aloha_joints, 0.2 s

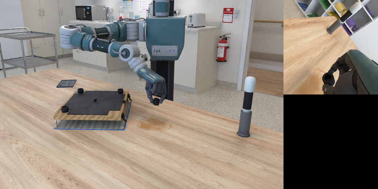R joints 90 47 -99 118 77 -39 1, 477 4 96, 15 6 -99, 31 95 11, 12, tips 15 28 124, 15 66 125, 6 45 63, -10 43 56, -22 41 51. Torso joints 592. Base. Camera 1503 76 472, -94 -12 -32, -13 99 -1
[1.565, 0.827, -1.733, 2.058, 1.352, -0.674, 0.014, 0.13, 0.015, 0.028, 0.124, 0.015, 0.066, 0.125, 0.006, 0.045, 0.063, -0.010, 0.043, 0.056, -0.022, 0.041, 0.051, 0.592, 0.000, 0.000, 0.000]

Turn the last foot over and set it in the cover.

[1.565, 0.885, -1.691, 1.954, 1.697, -0.723, -0.202, 0.00, 0.015, 0.037, 0.121, 0.016, 0.057, 0.123, 0.006, 0.045, 0.062, -0.010, 0.042, 0.056, -0.021, 0.041, 0.051, 0.592, 0.000, 0.000, 0.000]
